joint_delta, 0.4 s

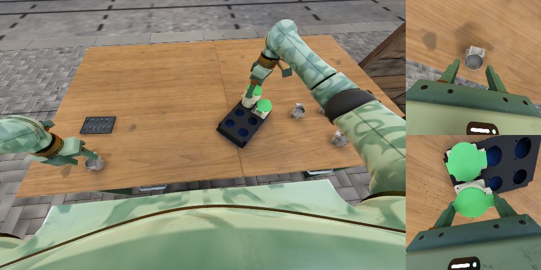R joints 65 32 -49 68 107 -126 -154, 567 -273 126, -9 9 -99, -69 71 13, 82. L joints 36 88 -58 121 94 -78 -111, 325 424 80, 0 1 -100, 19 -98 -1, 60. Torso joints 319. Base. Camera 137 -6 574, 45 -4 -89, -9 -100 0

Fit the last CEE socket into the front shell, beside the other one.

R485505498528466518503490 L500499500500500499501500
